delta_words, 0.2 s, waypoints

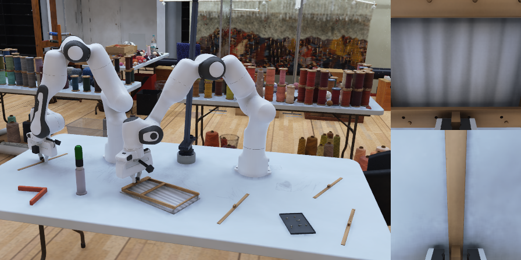R -785 792 1989, 0 100 0, 82 0 -58, 22. L -257 769 1699, 6 100 -5, -61 0 -80, 7. Camera 808, 1 30 95, 100 -2 0

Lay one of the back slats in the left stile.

R up 1 near 1 cw 1 close 22 L right 1 down 2 near 1 tipaway 0 close 7
